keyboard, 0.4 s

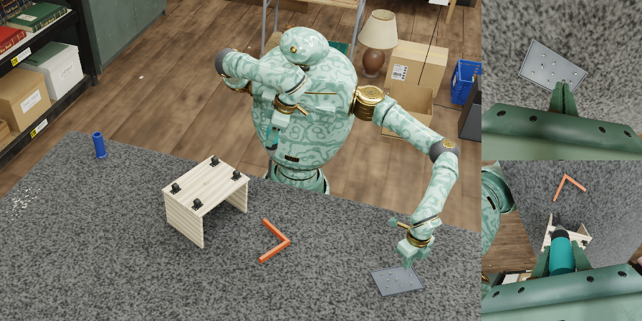R 105 918 1141, -26 97 4, -16 0 -99, 37. L 548 1253 931, 0 100 0, 86 0 52, 2. Base. Camera 2087, 1 66 75, 100 -2 0

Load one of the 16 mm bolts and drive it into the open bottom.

R> a2 f8 w1 x37 L> a10 r3 w5 i1 q1 j2 x2
